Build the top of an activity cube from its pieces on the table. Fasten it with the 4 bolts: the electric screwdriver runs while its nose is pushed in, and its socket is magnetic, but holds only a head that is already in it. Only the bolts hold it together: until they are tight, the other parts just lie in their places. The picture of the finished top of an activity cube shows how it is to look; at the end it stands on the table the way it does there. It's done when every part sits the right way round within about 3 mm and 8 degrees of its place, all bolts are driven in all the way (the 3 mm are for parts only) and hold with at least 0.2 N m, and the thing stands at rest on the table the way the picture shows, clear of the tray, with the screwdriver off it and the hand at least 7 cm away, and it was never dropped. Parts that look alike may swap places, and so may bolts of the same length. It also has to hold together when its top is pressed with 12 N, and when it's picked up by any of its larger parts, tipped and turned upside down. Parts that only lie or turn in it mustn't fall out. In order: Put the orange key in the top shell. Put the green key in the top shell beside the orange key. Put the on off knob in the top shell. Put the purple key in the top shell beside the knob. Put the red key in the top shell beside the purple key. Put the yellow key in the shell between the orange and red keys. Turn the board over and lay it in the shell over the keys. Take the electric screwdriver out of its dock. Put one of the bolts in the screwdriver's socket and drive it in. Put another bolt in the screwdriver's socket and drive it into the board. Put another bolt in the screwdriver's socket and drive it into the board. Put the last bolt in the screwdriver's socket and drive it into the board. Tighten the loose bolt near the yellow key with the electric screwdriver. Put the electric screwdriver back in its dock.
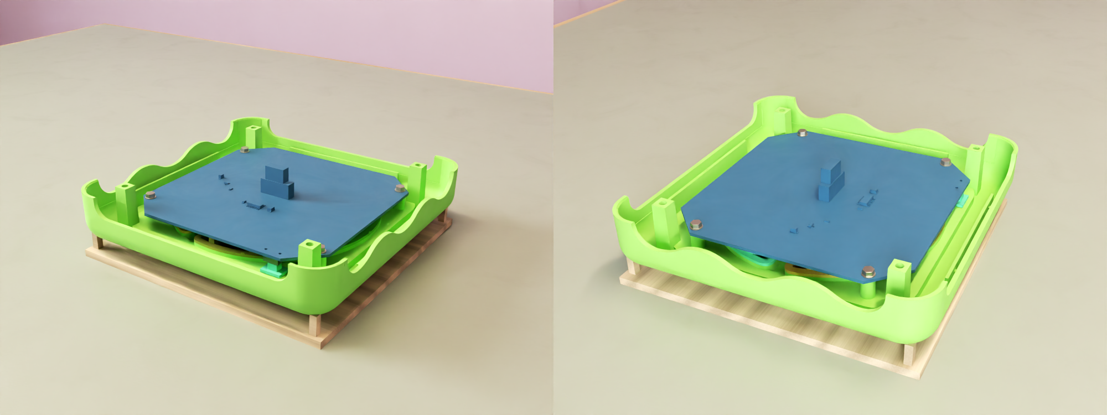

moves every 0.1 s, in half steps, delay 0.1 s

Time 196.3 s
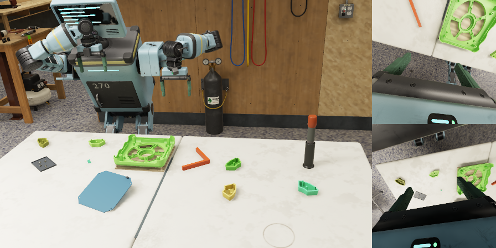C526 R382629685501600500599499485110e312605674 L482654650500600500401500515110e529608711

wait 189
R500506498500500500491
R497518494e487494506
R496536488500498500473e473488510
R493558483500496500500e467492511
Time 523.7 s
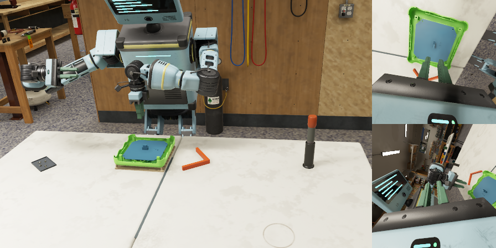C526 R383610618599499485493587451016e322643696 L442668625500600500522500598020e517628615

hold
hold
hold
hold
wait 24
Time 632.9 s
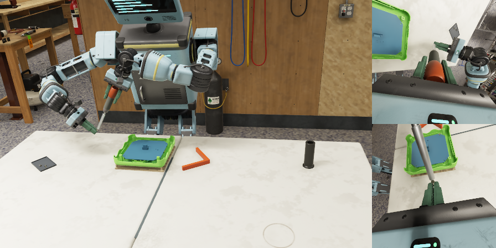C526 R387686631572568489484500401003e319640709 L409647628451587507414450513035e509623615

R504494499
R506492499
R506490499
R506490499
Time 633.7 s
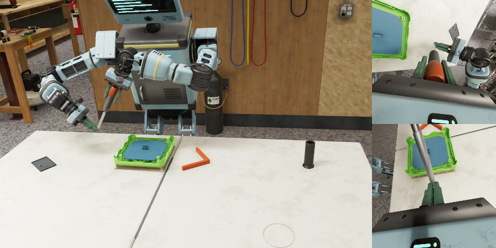C526 R388683631572569489484500401003e319640708 L409646628450587507414450513034e509622615

hold
hold
R502496500
R500502498
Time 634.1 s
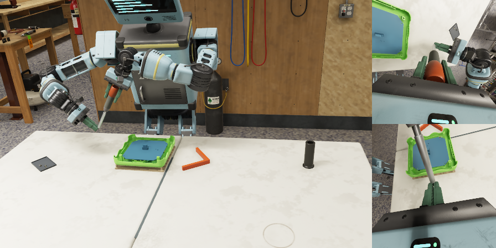C526 R389682631572569489484500401001e319640708 L410646628451587507414451513034e509622615

R500504498 L494506503
R500504500
R500506502
R498506500
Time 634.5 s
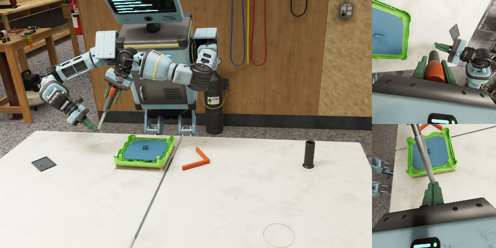C526 R388683631572569489484500401002e319640708 L409646628451587506414451513035e509622615

R498506500
hold
hold
hold
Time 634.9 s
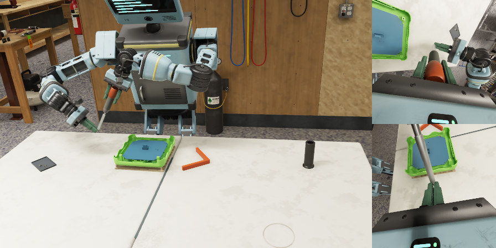C526 R388684631573568489484500401003e319640709 L409647628451587506414451513035e508623615

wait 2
R502496500
R502494500
R502494500
R504498499500500500514
R504498499500500500511
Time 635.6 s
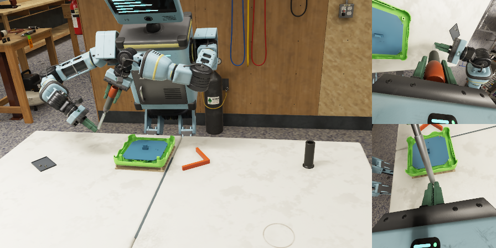C526 R388684631572568489484500401003e319640709 L409646628451587506414451513035e508622615

hold
hold
hold
hold
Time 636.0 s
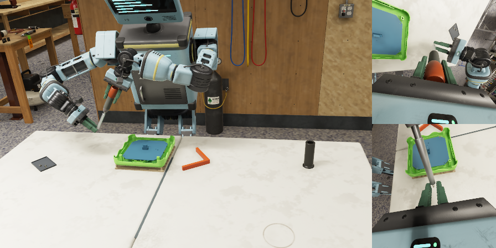C526 R388683631572568489484500401014e319640708 L409647628450587506414450513035e509623615

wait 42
R498500500 L502498500
R490490502 L508486499
R478480503 L514474498
R468472505502504500500 L521468503499500496500
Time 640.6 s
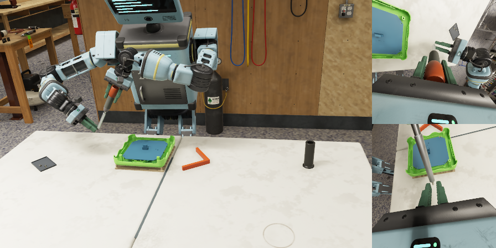C526 R387682631572568489484500401014e319640709 L410645628451587507414450513035e509623615

R462472504508508501500 L528474510498500490500
R456476501519518503500 L534488523497500478500
R453486497531530503500 L536508537495500468500
R457496495539540504500 L536526549494500460500
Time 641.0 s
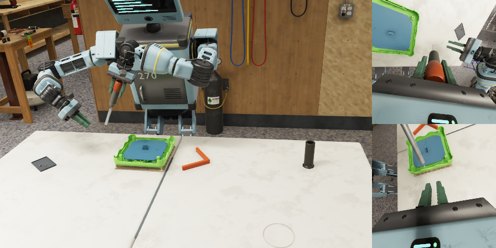C526 R378677632570570488474509404014e317634712 L416641631461592505409461514035e510617614

R460502492543544505500 L536540551493500457500
R462506490544546507500 L532550548493500459500
R464508487544548507500 L527554542496500462500
R468512489542550508500 L517554530498500474500
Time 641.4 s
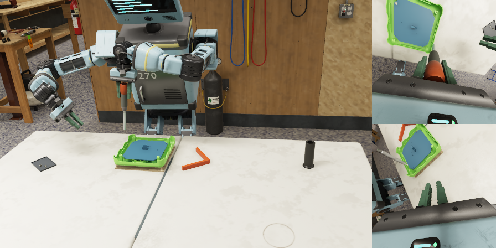C526 R370677630564576489448533421014e317632711 L423649641488599501402488515035e501612616

R468514489542552508503 L507552517498502488500
R470512489540554508500 L503542508499502496500
R470512489538554508496 L502528502
R470514489538554508500 L500512500
